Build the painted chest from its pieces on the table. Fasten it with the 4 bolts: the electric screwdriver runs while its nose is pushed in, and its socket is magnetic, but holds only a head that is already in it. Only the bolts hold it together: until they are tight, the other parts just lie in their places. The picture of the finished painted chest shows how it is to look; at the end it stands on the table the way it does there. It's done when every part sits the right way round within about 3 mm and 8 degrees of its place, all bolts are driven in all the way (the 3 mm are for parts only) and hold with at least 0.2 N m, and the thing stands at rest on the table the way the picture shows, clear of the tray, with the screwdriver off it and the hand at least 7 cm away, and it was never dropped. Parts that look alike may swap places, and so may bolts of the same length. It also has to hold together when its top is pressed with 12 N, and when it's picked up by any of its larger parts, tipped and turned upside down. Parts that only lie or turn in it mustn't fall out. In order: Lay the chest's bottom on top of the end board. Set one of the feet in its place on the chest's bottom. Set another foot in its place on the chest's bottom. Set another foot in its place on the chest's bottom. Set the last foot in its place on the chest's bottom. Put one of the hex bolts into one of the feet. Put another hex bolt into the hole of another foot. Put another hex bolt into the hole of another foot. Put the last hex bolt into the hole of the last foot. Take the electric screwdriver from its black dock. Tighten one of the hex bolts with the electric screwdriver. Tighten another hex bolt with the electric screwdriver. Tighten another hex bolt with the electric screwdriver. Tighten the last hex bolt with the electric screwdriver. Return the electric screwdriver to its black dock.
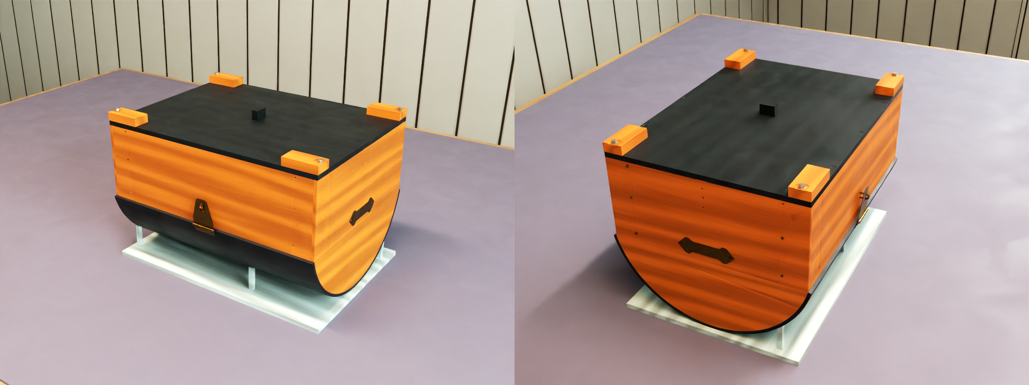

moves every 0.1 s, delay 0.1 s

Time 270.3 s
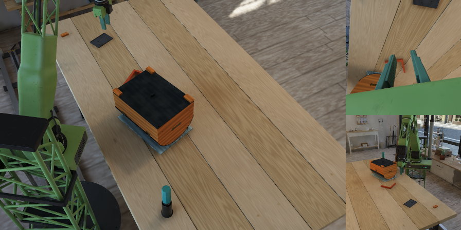C551 R412787631500600500531500595035e393638554

hold
hold
hold
hold
hold
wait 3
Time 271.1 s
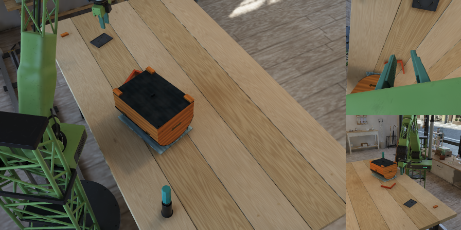C551 R411787632500600500530500595035e391638556

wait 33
R499500501
R496501503
R490502506500499500500
R482503513500498500500
R473505520500496500500
R464510525500491500500
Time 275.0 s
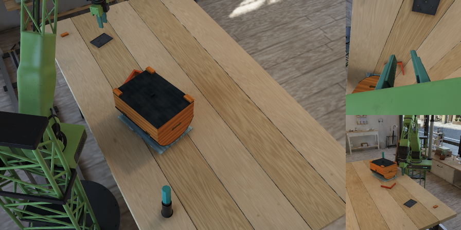C551 R407788635500600500529500596035e389639558

R459513528500487500500
R458513530500486500500
R458513530501486500500
R459512529501486501500
R459513529500485501500
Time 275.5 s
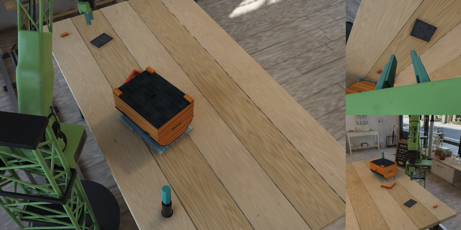C551 R386794649500600500508500600035e378646570

R459515528500485500500
R458517528501486500500
R460519527501486501500
R462522527500485501500
R462524528500485500500
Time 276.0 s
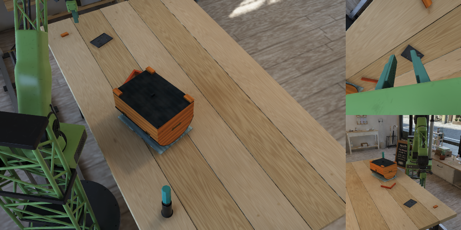C551 R364802664500600500481500598035e365657583

R463526528501486500500
R464528527501486500500
R466530526501486501500
R469533525501485501500
R473535522500486500500
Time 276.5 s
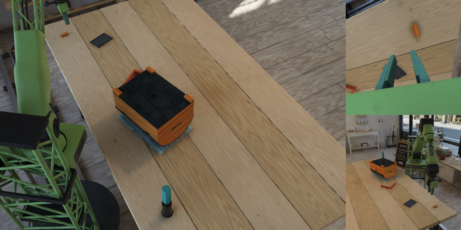C551 R344816679500600500456500590035e353672596

R478537517500489500500
R485536512501492500500
R492530506501495501500
R496524502501497501500
R499516500
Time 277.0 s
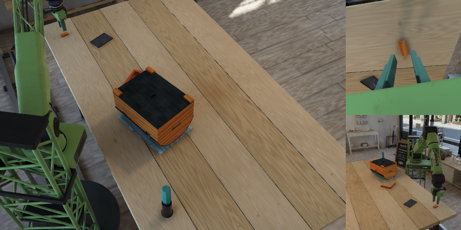C551 R334835687499600499440500580035e346688607

R499510499500500500500
R500504499
hold
hold
hold
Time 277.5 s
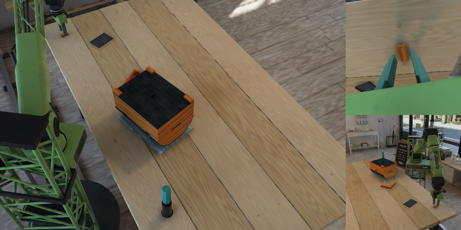C551 R334840686499600500439500579035e346691609

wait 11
R500501500
R500505500
R501509500
R501510500
R500509500
R499508500
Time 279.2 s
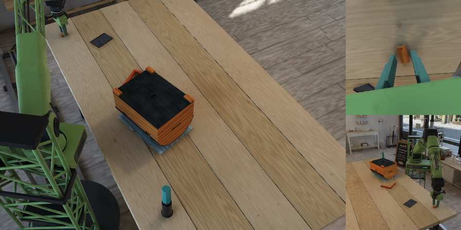C551 R334843686499600500439500579035e346693610

R500506500
R500503500
R500501500500500500465
R500501500
hold
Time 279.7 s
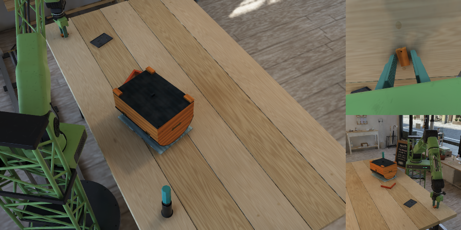C551 R334845686499600500439500579034e346695611

hold
hold
hold
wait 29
R500498500
R501493500
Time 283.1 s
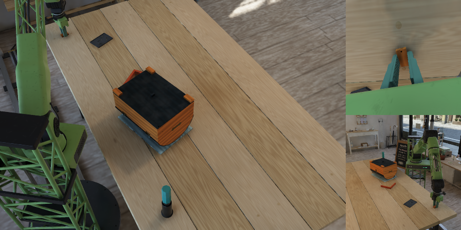C551 R334845686499600500439500579021e346695611

R501485499500501500500
R503475498500503500500
R506469497500508500500
R510467496500514500500
R513469495500517500500
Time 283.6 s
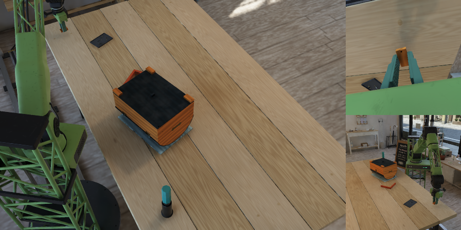C551 R336834686499600500446499584021e347688607

R515472495500519500500
R517476494499519500500
R519479494499519499500
R521480494500520499500
R521479493500520500500
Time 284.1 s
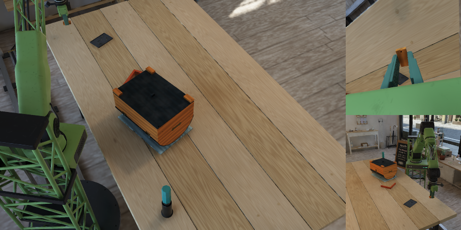C551 R345821683500600500478500598021e353677600

R522480492500519500500
R524482492499519500500
R524482492499519500500
R525483492500519500500
R525484492500519499500
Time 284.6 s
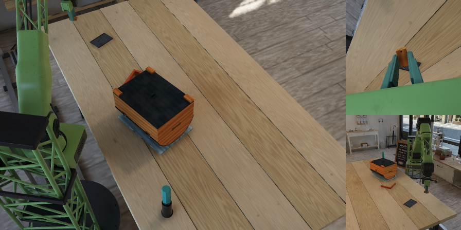C551 R357810679499600500514500599021e361669594

R523485491500520499500
R523487491500520500500
R524487492500519500500
R525487492499519500500
R526489492499519500500
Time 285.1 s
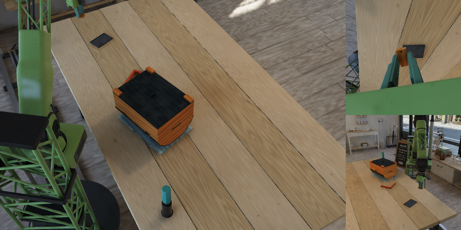C551 R370803674500600501548499588021e368662588

R526488491500519500500
R526488491500519500500
R526487491500520500500
R527488491499520500500
R527487490499519500500
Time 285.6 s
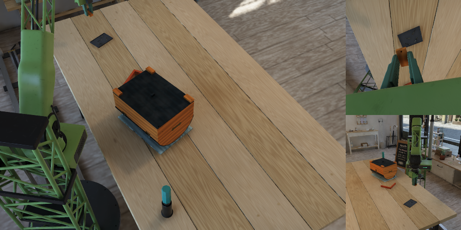C551 R384796670500600501576499564021e376657583

R526488490500519500500
R526490490500519499500
R525491490500519499500
R525491491500519500500
R526490491500520500500
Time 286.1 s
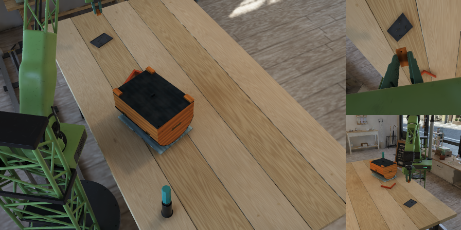C551 R398791664501600501594499534021e384653577

R527491491499520500500
R527492491499519500500
R527492491500518500500
R528492491500516500500
R527493491500513500500
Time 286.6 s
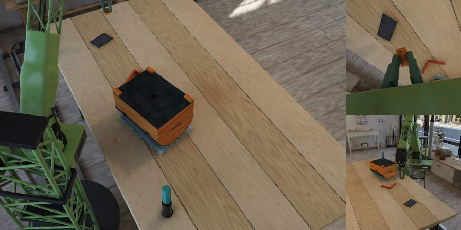C551 R413786660501600500600499499021e391650572

R526493492500509500500
R521494493500505500500
R515496495
R508499497500501499500
hold
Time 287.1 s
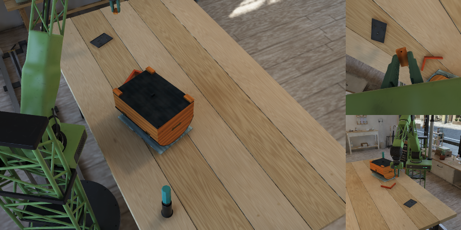C551 R424783656500600501599500487021e398648568

hold
hold
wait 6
B502501496
B504503489
R500500501500500501500 B507506482
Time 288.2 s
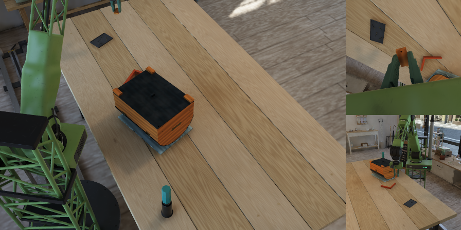C551 R426783656501600501599499486021e398648568

B511508475
B514511469
R501501500 B516514462
B519516456
B521520451
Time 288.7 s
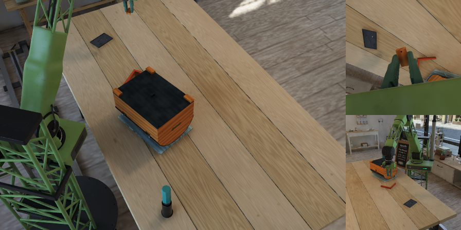C551 R444783655501600501597500475021e406648571

B523524445
B526527440
B528532435
B528537431
R499499500 B528541427
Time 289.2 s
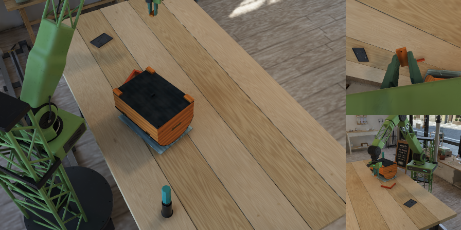C551 R476783650500600501589500455021e421648575

B529545423
B528549420
B525554418
B523558416
B521561414
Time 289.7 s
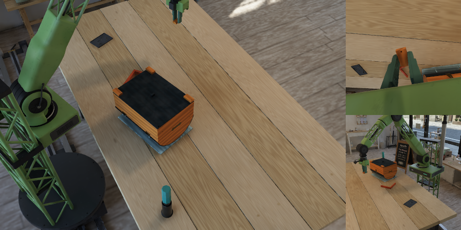C551 R507783632501600500572500431021e433648577

B517563413
B513564413
B509564414
B504563415
B500562416
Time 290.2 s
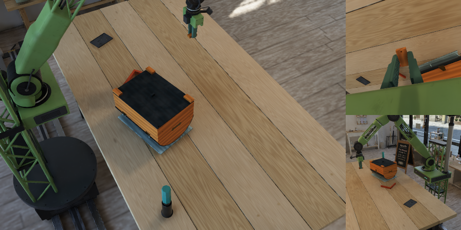C551 R523783602501600500547500412021e437648573

B496560418
B493557420
B490554423
B488549427
B486545431
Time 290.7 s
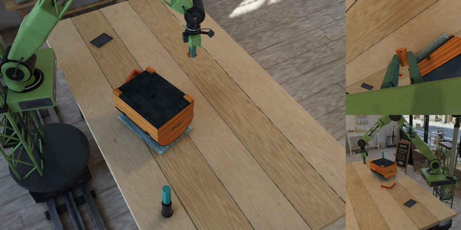C551 R520783566501600500519500402021e430648565

R500500500499500500500 B485540435
B485535440
B486530446
B486526451
B487522456
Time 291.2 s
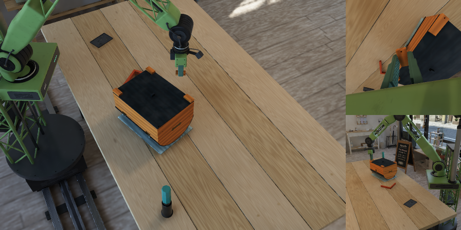C551 R506783536501600499496499400021e418648555

B488518462
B490514469
B492511476
B494508483
B496505490
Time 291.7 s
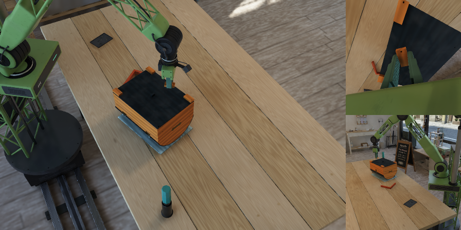C551 R495783520500600499484499401021e409648549

hold
hold
hold
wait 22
R500500499
R499500495
